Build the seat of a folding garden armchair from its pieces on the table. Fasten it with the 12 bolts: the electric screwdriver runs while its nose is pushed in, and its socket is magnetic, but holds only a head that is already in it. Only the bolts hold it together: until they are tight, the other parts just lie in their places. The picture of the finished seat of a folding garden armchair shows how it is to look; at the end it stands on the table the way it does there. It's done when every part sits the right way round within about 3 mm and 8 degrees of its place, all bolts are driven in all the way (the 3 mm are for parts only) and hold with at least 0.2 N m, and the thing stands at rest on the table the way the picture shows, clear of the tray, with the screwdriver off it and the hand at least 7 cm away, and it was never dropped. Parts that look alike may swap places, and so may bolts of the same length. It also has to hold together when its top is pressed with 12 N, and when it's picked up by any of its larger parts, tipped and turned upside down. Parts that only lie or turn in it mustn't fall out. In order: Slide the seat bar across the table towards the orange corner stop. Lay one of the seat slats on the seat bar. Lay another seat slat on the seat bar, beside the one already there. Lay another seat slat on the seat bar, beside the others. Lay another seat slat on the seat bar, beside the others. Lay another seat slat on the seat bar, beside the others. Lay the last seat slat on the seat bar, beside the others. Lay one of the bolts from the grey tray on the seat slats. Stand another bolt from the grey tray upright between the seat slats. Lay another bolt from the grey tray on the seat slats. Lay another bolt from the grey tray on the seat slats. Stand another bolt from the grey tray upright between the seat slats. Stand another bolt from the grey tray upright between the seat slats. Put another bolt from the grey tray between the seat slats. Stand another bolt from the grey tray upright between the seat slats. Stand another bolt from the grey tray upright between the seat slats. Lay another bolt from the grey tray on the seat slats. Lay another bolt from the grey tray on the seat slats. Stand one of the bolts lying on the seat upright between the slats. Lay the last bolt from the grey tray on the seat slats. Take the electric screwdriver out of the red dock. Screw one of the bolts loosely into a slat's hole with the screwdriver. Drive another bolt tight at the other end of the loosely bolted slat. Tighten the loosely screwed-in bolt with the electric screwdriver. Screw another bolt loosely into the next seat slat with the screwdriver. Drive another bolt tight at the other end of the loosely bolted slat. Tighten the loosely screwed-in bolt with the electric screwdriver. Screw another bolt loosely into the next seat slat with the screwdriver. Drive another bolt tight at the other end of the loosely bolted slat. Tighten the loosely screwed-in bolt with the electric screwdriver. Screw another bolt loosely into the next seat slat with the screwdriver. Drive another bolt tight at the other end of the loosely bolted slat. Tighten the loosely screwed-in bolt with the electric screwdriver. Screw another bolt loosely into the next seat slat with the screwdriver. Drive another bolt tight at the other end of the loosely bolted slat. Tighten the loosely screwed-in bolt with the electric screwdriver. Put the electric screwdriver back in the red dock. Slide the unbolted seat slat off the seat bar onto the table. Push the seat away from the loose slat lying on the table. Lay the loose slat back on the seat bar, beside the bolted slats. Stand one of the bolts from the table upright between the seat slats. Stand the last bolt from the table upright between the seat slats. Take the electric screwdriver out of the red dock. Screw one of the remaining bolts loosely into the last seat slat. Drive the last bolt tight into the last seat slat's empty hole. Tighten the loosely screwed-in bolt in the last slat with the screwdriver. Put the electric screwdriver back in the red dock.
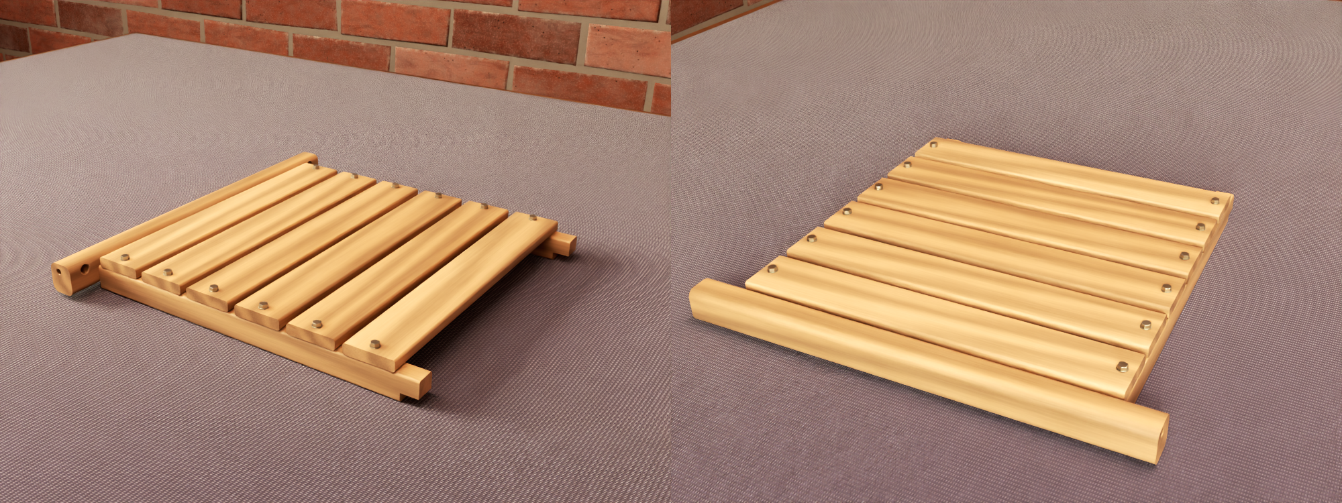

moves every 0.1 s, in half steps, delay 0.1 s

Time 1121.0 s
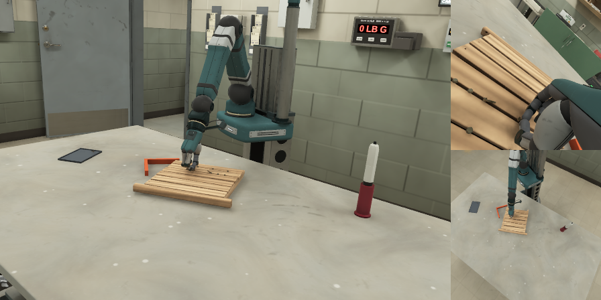C517 R484618570504600499460501409000t517539606i519552608m507544570e510499653

R500500500
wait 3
Rt500501500i500499500
R498500500t500499500i500501500
Rt500496500i500503500
Rt500494501i499506500
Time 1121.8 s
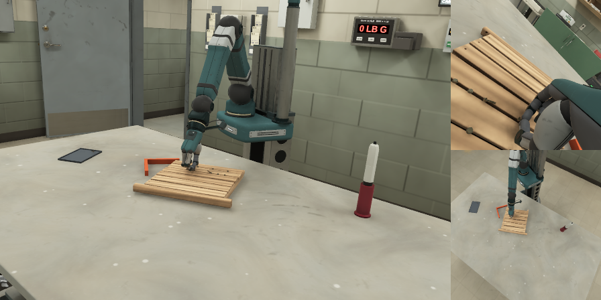C517 R484618570504600499460501409000t518539607i519553608m507544570e510499653

Rt500495500i499507500m500500502
hold
Rm500500502
Rm499500502
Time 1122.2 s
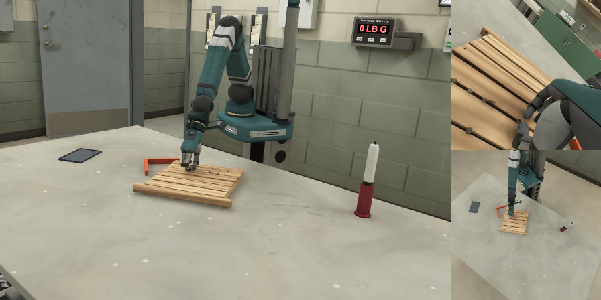C517 R484618570504600499459501409003t517534607i518559608m507544571e510499653

hold
R500496500m500500502
R504480500
R510464498500498500500
R526468492500490504500
